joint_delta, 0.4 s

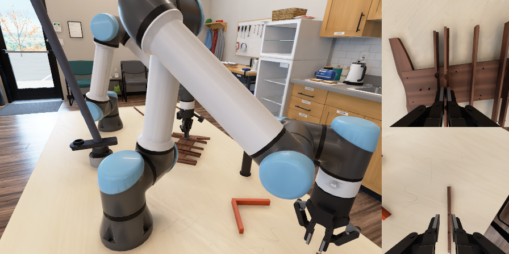R joints -50 10 119 128 90 -74, 470 -700 96, 0 0 -100, 40 -92 -1, 22. L joints 29 17 118 135 90 163, 434 62 54, 1 -1 -100, -71 -70 0, 3. Camera 39 -926 521, 36 85 -37, 92 -38 3

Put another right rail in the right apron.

R498536508547503493500 L500500499499500500497
